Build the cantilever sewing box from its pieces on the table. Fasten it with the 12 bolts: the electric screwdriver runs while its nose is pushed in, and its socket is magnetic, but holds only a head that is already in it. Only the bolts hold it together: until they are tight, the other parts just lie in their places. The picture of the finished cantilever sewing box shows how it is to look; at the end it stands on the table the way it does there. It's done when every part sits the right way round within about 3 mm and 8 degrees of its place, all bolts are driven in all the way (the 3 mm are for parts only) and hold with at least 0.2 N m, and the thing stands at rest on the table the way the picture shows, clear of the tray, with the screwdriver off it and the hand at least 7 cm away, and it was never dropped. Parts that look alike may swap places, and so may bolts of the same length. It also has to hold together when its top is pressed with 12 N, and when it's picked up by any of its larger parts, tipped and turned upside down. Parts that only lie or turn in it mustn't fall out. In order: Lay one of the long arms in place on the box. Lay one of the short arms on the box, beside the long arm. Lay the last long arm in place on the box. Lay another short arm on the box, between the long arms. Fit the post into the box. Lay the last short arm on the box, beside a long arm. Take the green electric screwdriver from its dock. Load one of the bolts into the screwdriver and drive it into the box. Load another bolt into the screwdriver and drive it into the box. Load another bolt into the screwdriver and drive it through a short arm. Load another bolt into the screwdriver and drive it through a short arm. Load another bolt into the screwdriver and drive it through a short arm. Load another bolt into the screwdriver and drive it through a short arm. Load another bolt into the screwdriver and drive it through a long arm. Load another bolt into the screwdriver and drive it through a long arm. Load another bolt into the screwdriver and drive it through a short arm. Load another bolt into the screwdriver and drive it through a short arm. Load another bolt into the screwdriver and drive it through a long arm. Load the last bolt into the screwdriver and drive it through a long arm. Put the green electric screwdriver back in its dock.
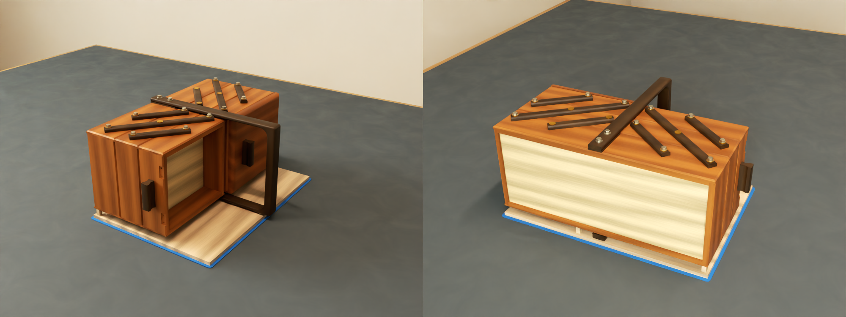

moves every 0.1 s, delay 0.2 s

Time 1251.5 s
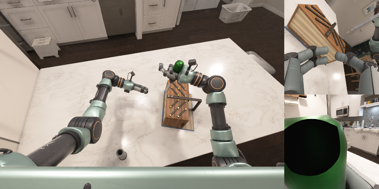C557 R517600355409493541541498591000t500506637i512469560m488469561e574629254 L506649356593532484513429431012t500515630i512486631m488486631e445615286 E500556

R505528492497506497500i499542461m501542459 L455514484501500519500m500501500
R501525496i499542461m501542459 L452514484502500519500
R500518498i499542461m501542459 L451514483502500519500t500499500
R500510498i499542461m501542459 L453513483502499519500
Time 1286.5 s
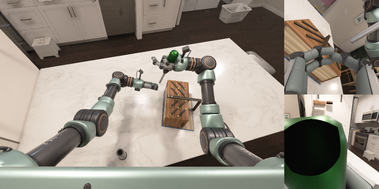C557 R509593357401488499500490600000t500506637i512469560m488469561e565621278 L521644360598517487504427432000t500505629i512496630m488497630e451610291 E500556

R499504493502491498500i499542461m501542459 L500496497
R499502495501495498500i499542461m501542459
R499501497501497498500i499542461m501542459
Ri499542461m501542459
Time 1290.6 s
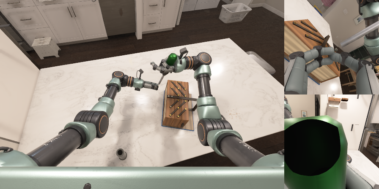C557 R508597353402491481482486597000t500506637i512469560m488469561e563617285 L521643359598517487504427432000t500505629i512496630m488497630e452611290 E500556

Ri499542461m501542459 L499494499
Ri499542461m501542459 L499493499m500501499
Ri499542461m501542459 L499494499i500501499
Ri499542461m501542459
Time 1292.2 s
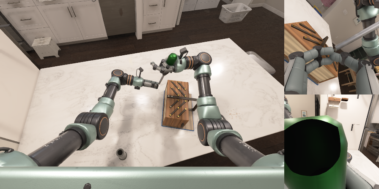C557 R508597353402491481482486597000t500506637i512469560m488469561e563617285 L521640360598517487504427432000t500504629i512496630m488496630e452612289 E500556

Ri499542461m501542459 L498498498
Ri499542461m501542459 L499498497
Ri499542461m501542459 L501498496
Ri499542461m501542459 L501497497
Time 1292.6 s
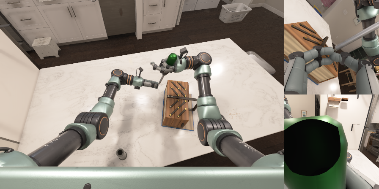C557 R508597353402491481482486597000t500506637i512469560m488469561e563617285 L520640360598517487504427432000t500504629i512496630m488496630e452611289 E500556

Ri499542461m501542459 L500497499
Ri499542461m501542459 Li500502499
Ri499542461m501542459 L500497499
Ri499542461m501542459
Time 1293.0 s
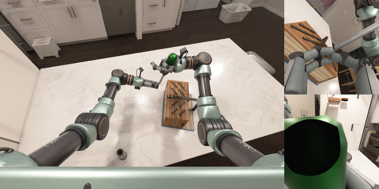C557 R508597353402491481482486597000t500506637i512469560m488469561e563617285 L521639360598517487504427432000t500504629i512496630m488496630e452612289 E500556

Ri499542461m501542459 L499498499
Ri499542461m501542459 L499499499
Ri499542461m501542459 L499500499
Ri499542461m501542459 L499502499
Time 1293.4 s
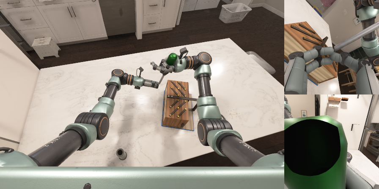C557 R508597353402491481482486597000t500506637i512469560m488469561e563617285 L521639360598517487504427432000t500504629i512496630m488496630e452612289 E500556

Ri499542461m501542459 L499503499
Ri499542461m501542459 L499503498
Ri499542461m501542459 L499501498
Ri499542461m501542459
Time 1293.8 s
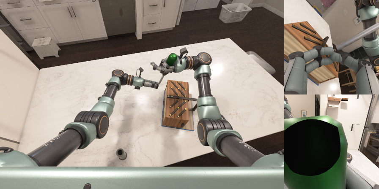C557 R508597353402491481482486597000t500506637i512469560m488469561e563617285 L521641360598517487504427432000t500504629i512496630m488496630e452611290 E500556

Ri499542461m501542459
Ri499542461m501542459
Ri499542461m501542459
Ri499542461m501542459
Ri499542461m501542459
Ri499542461m501542459
Ri499542461m501542459
Ri499542461m501542459
Ri499542461m501542459
Ri499542461m501542459
Ri499542461m501542459
Ri499542461m501542459
Ri499542461m501542459
Ri499542461m501542459
Ri499542461m501542459 L499500498
Ri499542461m501542459 L499501498
Ri499542461m501542459 L499501499
Ri499542461m501542459 L499501499
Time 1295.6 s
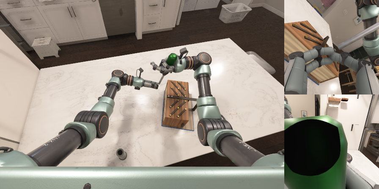C557 R508597353402491481482486597000t500506637i512469560m488469561e563617285 L521641360598517487504427432000t500504629i512496630m488496630e452611290 E500556

Ri499542461m501542459 L499501498
Ri499542461m501542459
Ri499542461m501542459
Ri499542461m501542459
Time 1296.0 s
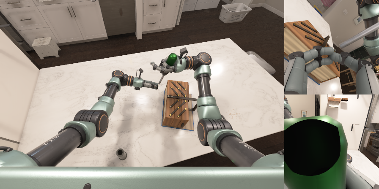C557 R508597353402491481482486597000t500506637i512469560m488469561e563617285 L521642360598517487504427432000t500504629i512496630m488496630e452610291 E500556

Ri499542461m501542459
Ri499542461m501542459
Ri499542461m501542459
Ri499542461m501542459
Ri499542461m501542459
Ri499542461m501542459
Ri499542461m501542459
Ri499542461m501542459
Ri499542461m501542459
Ri499542461m501542459
Ri499542461m501542459
Ri499542461m501542459
Ri499542461m501542459
Ri499542461m501542459
Ri499542461m501542459
Ri499542461m501542459
Ri499542461m501542459
Ri499542461m501542459
Ri499542461m501542459
Ri499542461m501542459
Ri499542461m501542459
Ri499542461m501542459
Ri499542461m501542459
Ri499542461m501542459
Ri499542461m501542459
Ri499542461m501542459
Ri499542461m501542459
Ri499542461m501542459
Ri499542461m501542459
Ri499542461m501542459
Ri499542461m501542459
Ri499542461m501542459
Ri499542461m501542459
Ri499542461m501542459
Ri499542461m501542459
Ri499542461m501542459
Ri499542461m501542459
Ri499542461m501542459
Ri499542461m501542459
Ri499542461m501542459
Ri499542461m501542459
Ri499542461m501542459
Ri499542461m501542459
Ri499542461m501542459
Ri499542461m501542459
Ri499542461m501542459
Ri499542461m501542459
Ri499542461m501542459 L500497498501499499500
Ri499542461m501542459 L500494497501498499500
Ri499542461m501542459 L500493497500498500500
Ri499542461m501542459 L500493497
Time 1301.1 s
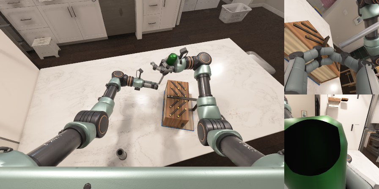C557 R508597353402491481482486597000t500506637i512469560m488469561e563617285 L521642360598517488504427431000t500504629i512496630m488496630e452611290 E500556

Ri499542461m501542459 L500493497
Ri499542461m501542459 L500495498
Ri499542461m501542459 L500496498
Ri499542461m501542459 L500496499
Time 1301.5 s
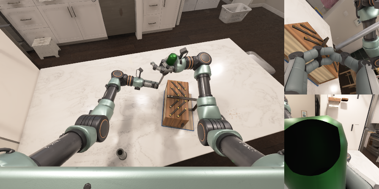C557 R508597353402491481482486597000t500506637i512469560m488469561e563617285 L521640360598517490505427432000t500504629i512496630m488496630e452613287 E500556

Ri499542461m501542459 L501497498
Ri499542461m501542459
Ri499542461m501542459
Ri499542461m501542459 L499498499
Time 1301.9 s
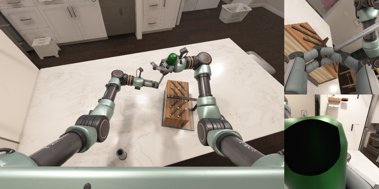C557 R508597353402491481482486597000t500506637i512469560m488469561e563617285 L521639360598517490505427432000t500504629i512496630m488496630e452613287 E500556

Ri499542461m501542459 L498498499
Ri499542461m501542459 L498497498
Ri499542461m501542459 L499497497
Ri499542461m501542459 L501498498i500503499m500502499
Ri499542461m501542459 L501498499
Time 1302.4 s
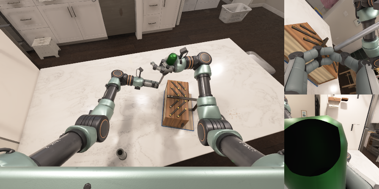C557 R508597353402491481482486597000t500506637i512469560m488469561e563617285 L521639360598517490505427432000t500504629i512495630m488496630e452613287 E500556

Ri499542461m501542459 L499498499
Ri499542461m501542459 L498499498
Ri499542461m501542459 L499499497
Ri499542461m501542459 L500499498
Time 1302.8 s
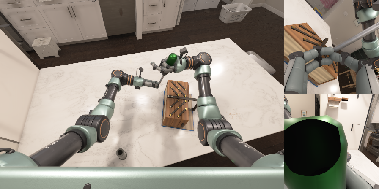C557 R508597353402491481482486597000t500506637i512469560m488469561e563617285 L521639360598517490505427432000t500505629i512496631m488496630e452613287 E500556

Ri499542461m501542459
Ri499542461m501542459 Lt500499499i500502499
Ri499542461m501542459 L500498499
Ri499542461m501542459
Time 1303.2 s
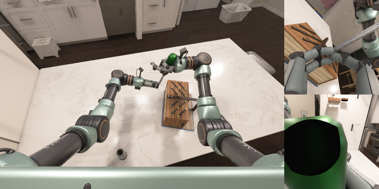C557 R508597353402491481482487598000t500506637i512469560m488469561e563617285 L521639360598517490505427432000t500505629i512496631m488496630e453613287 E500556

Ri499542461m501542459 L499497498t500498499
Ri499542461m501542459
Ri499542461m501542459
Ri499542461m501542459 L499499499
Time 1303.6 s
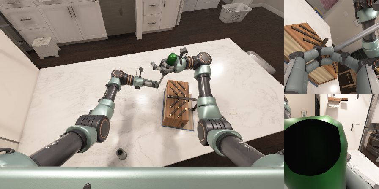C557 R508597353402491481482486597000t500506637i512469560m488469561e563617285 L521639360598517490505427432000t500505629i512496631m488496630e453613287 E500556

Ri499542461m501542459 L499501499
Ri499542461m501542459 L499502499
Ri499542461m501542459 L499503499
Ri499542461m501542459
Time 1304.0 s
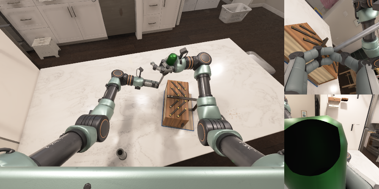C557 R508597353402491481482486597000t500506637i512469560m488469561e563617285 L521639360598517490505427432000t500505629i512496631m488496630e452613287 E500556

Ri499542461m501542459 L499501498
Ri499542461m501542459
Ri499542461m501542459
Ri499542461m501542459
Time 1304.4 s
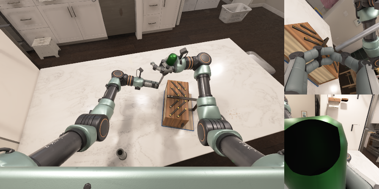C557 R508597353402490481482486597000t500506637i512469560m488469561e563617285 L521640360598517490505427432000t500505629i512496631m488496630e452613288 E500556

Ri499542461m501542459
Ri499542461m501542459
Ri499542461m501542459
Ri499542461m501542459
Ri499542461m501542459
Ri499542461m501542459
Ri499542461m501542459
Ri499542461m501542459
Ri499542461m501542459
Ri499542461m501542459
Ri499542461m501542459
Ri499542461m501542459
Ri499542461m501542459
Ri499542461m501542459
Ri499542461m501542459
Ri499542461m501542459
Ri499542461m501542459
Ri499542461m501542459
Ri499542461m501542459
Ri499542461m501542459
Ri499542461m501542459
Ri499542461m501542459
Ri499542461m501542459
Ri499542461m501542459
Ri499542461m501542459
Ri499542461m501542459
Ri499542461m501542459
Ri499542461m501542459
Ri499542461m501542459
Ri499542461m501542459
Ri499542461m501542459
Ri499542461m501542459
Ri499542461m501542459
Ri499542461m501542459
Ri499542461m501542459
Ri499542461m501542459
Ri499542461m501542459
Ri499542461m501542459 Lt500500499i500500499m500500499
Ri499542461m501542459 Lt500504500i500496500m500495500
Ri499542461m501542459 Lt500509501i500491500m500491501
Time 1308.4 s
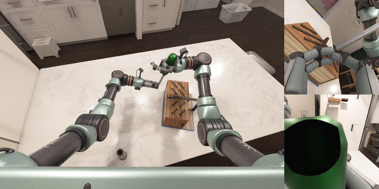C557 R508597353402491481482486597000t500506637i512469560m488469561e563617285 L521640360598517490505427432000t500505629i512496631m488496630e452613288 E500556

Ri499542461m501542459 Lt500510501i500490500m500490501
Ri499542461m501542459 Lt500507500
Ri499542461m501542459
Ri499542461m501542459 Lm500499500
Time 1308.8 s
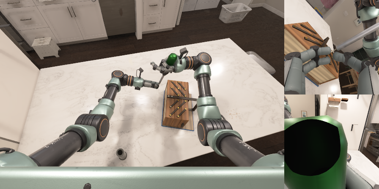C557 R508597353402491481482486597000t500506637i512469560m488469561e563617285 L521640360598517490505427432006t500512630i512489630m488489631e452613288 E500556

Ri499542461m501542459
Ri499542461m501542459 L499499498
R500497499i499542461m501542459
R500495498i499542461m501542459 L498501498
R500493497i499542461m501542459 L497503499
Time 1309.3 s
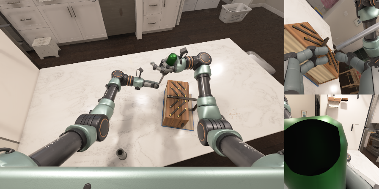C557 R508597353402491481482486597000t500506637i512469560m488469561e563617285 L521640360598517490505427432013t500516629i512485630m488486631e452613288 E500556

R501490497i499542461m501542459 L494505500
R502488497i499542461m501542459 L490505500
R506493498499503499500i499542461m501542459 L487504497504501500500
R514503500498508498500i499542461m501542459 L485503492510504501500t500499500i500501500
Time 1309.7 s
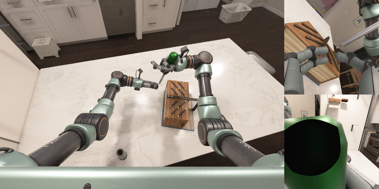C557 R509595353402491481482486597000t500506637i512469560m488469561e564617285 L520642360598517490505427432013t500516629i512485630m488486631e451612289 E500556

R522510501496513497500i499542461m501542459 L481505489516507502500
R528513502495516496500i499542461m501542459 L478506488521509503500
R533516502494519495500i499542461m501542459 L476508486523511504500
R536519503494521495500i499542461m501542459 L474509485524513503500m500501499
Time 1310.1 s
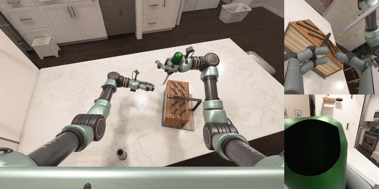C557 R514596353401492492493490599000t500506637i512469560m488469561e570619280 L513645358597520487502437422012t500515629i512486630m488486631e448613288 E500556

R534523503494520495500i499542461m501542459 L472510485525513503500
R528525502494518496500i499542461m501542459 L472511485525513503500m500501500
R517525500496512497500i499542461m501542459 L471510486525514503500t500499500i500501500m500501500
R507525499498506498500i499542461m501542459 L470509487525515503500t500497498i500502499m500502499
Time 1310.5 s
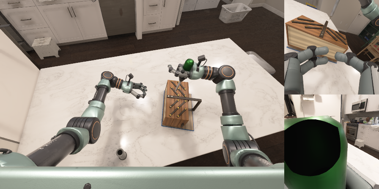C557 R530605356402500521521499598000t500506636i512469560m488469561e585622265 L502649351593531479489469406012t500515629i512486630m488486630e443616286 E500556

R501522500i499542461m501542459 L470511486524515503500t500494497i500504498m500504498
R499517500500501499500i499542461m501542459 L471512485523515503500t500500501i500500501m500500501
R499510499i499542461m501542459 L470511484523516504500t500501501i500500501m500500501
Ri499542461m501542459 L469509485524517503500t500503502
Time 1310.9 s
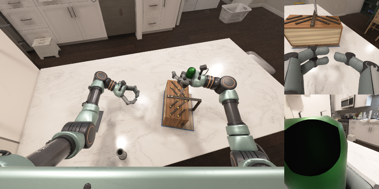C557 R535616357405502533533502595000t500506636i512469560m488469561e588623258 L490655345586544474470504405007t500512628i512488629m488488629e438619282 E500556

Ri499542461m501542459 L468509485523517503500
R499498498499500499500i499542461m501542459 L468510485522517503500t500500501
Ri499542461m501542459 L468511485522518504500
Ri499542461m501542459 L468510484522518504500t500499500
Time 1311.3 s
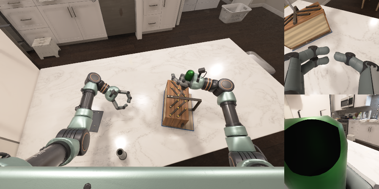C557 R535619357406502533533501594000t500506636i512469560m488469561e587624258 L476661338577558473447533422009t500513629i512488630m488488630e433622276 E500556

Ri499542461m501542459 L467510484521519504500
Ri499542461m501542459 L467510485520519505500m500501500
Ri499542461m501542459 L466511486521519505500i500501500
Ri499542461m501542459 L466513487521519505500
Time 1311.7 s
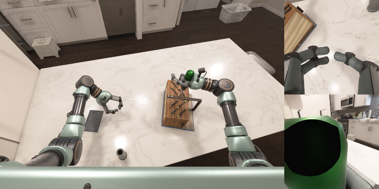C557 R535619357406503533533502594000t500506636i512469560m488469561e587624257 L463666332567570474430549448008t500513630i512488630m488488630e427625269 E500556

Ri499542461m501542459 L468512489520520506500
Ri499542461m501542459 L468511490519520507500
Ri499542461m501542459 L471509490518520507500
Ri499542461m501542459 L472509488518521507500
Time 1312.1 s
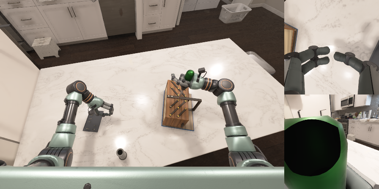C557 R535619357406503533533502594000t500506636i512469560m488469561e587624258 L448672327554582480416553487007t500513630i512489630m488489630e419627260 E500556

Ri499542461m501542459 L474509489517521507500
Ri499542461m501542459 L475510489516522508500
Ri499542461m501542459 L477512490515522508500
Ri499542461m501542459 L479515492514521508500
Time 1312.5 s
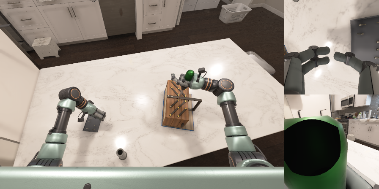C557 R535619357406503533533502594000t500506636i512469560m488469561e587624258 L433678323539592491414540532007t500513630i512489630m488489630e413628251 E500556

Ri499542461m501542459 L483519494511517507500
Ri499542461m501542459 L488522495507512505500
Ri499542461m501542459 L493522496504507503500
Ri499542461m501542459 L497519498
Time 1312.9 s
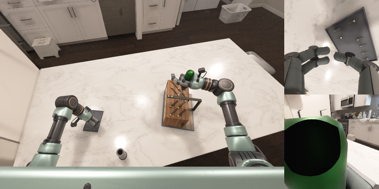C556 R535619357406503533533502594000t500506636i512469560m488469561e587624258 L423685321526596500425521563007t500513630i512489630m488489630e409627242 E500556

Ri499542461m501542459 L499512499
Ri499542461m501542459 L501504499
Ri499542461m501542459 L501500499
Ri499542461m501542459
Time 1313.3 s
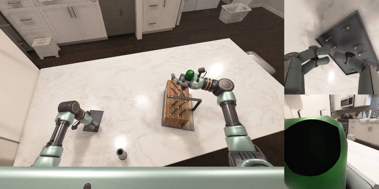C556 R535619357406503533533502594000t500506636i512469560m488469561e587624258 L421694320524597502429516568007t500513630i512489630m488489630e411628241 E500556

Ri499542461m501542459
Ri499542461m501542459
Ri499542461m501542459
Ri499542461m501542459
Ri499542461m501542459
Ri499542461m501542459
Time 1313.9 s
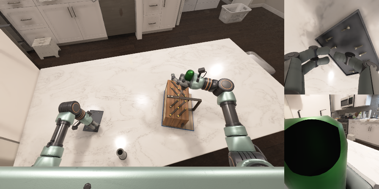C556 R535619357406503533533502594000t500506636i512469560m488469561e587624258 L421694320524597502428516568007t500513630i512489630m488489630e411628241 E500556

Rt500511495i499542461m501542459
Ri499542461m501542459
Ri499542461m501542459
Ri499542461m501542459
Ri499542461m501542459
Ri499542461m501542459
Ri499542461m501542459
Ri499542461m501542459
Ri499542461m501542459
Ri499542461m501542459
Ri499542461m501542459
R500499499t500512494i499542461m501542459
R501500498i499542461m501542459
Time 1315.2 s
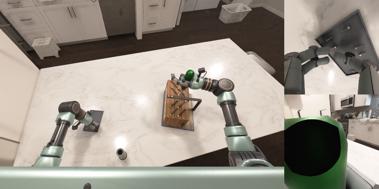C556 R535619357406503533533502594000t500506637i512469560m488469561e587624258 L421694320524597502428516568007t500513630i512489630m488489630e411628241 E500556

R501501498i499542461m501542459
R501502498i499542461m501542459
Ri499542461m501542459
R500500499i499542461m501542459
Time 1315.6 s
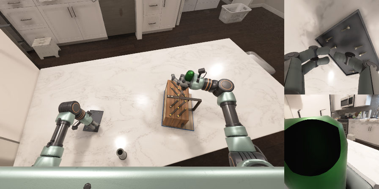C556 R535620357406503533533502594000t500506637i512469560m488469561e587624258 L421694320524597502428516568007t500513630i512489630m488489630e411628241 E500556

R499500499t500511493i499542461m501542459
Ri499542461m501542459
R499500499i499542461m501542459
R499500499i499542461m501542459
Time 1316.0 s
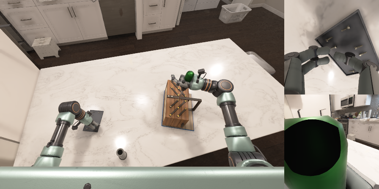C556 R535621357406503533533502594000t500507636i512469560m488469561e587624258 L421694320524597502428516568007t500513630i512489630m488489630e411628241 E500556

Ri499542461m501542459
R499499498i499542461m501542459
R500500498t500510495i499542461m501542459
R501500498i499542461m501542459
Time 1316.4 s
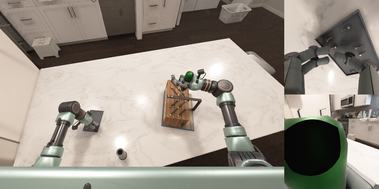C556 R535621357406503533533502594000t500507635i512469560m488469561e587624258 L421694320524597502428516568007t500513630i512489630m488489630e411628241 E500556

Ri499542461m501542459
R500500500t500509496i499542461m501542459
Ri499542461m501542459
R499499500i499542461m501542459
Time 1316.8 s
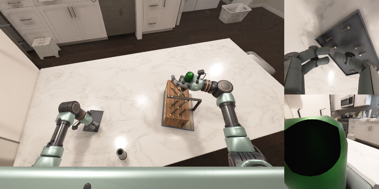C556 R535622357406503533533502594000t500507636i512469560m488469561e587624257 L421694320524597502428516568007t500513630i512489630m488489630e411628241 E500556

R499499499i499542461m501542459
R499500498i499542461m501542459
R500500498i499542461m501542459
Ri499542461m501542459
R500500499i499542461m501542459
Ri499542461m501542459
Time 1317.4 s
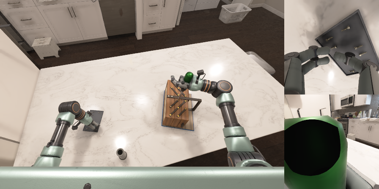C556 R535622357406503533533502594000t500507636i512469560m488469561e587624258 L421694320524597502428516568007t500513630i512489630m488489630e411628241 E500556

Ri499542461m501542459
Ri499542461m501542459
Ri499542461m501542459
Rt500509496i499542461m501542459
Ri499542461m501542459
Ri499542461m501542459
R500501499i499542461m501542459
R500502499i499542461m501542459
R501503499i499542461m501542459
R501503499i499542461m501542459
R501503499i499542461m501542459
